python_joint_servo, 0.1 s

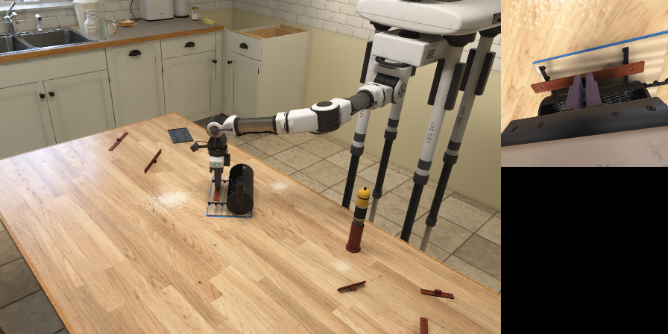R joints -5 86 100 60 88 79 -13, 836 -267 74, 0 0 -100, -67 -75 0, 7. Torso joints 673. Base. Camera 1633 766 891, -59 -64 -50, -75 66 4
arm.servo_j([-0.096, 1.504, 1.749, 1.042, 1.541, 1.385, -0.219])
arm.gripper.move(0.007)
torso.move(0.673)
base.move(0.000, 0.000, 0.000)

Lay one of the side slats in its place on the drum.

arm.servo_j([-0.146, 1.497, 1.764, 1.128, 1.557, 1.367, -0.249])
arm.gripper.move(0.005)
